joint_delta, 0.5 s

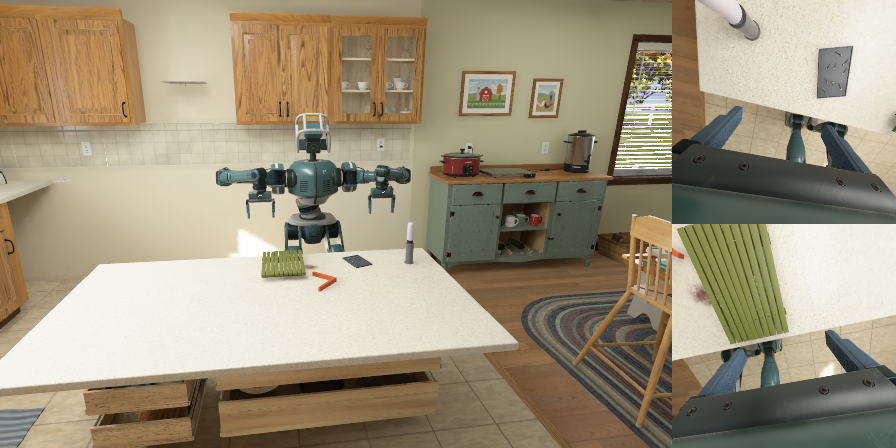R joints 106 64 -92 106 -80 100 -136, 430 -310 1011, 0 0 -100, -1 -100 0, 110. L joints 99 64 -83 106 -82 103 -136, 428 311 1009, -1 0 -100, 1 -100 0, 110. Torso joints 349. Base. Camera 2479 -272 1568, -95 16 -29, 16 99 0

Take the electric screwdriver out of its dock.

R500499500501500500502500 L500500499500499501499500 B484541604
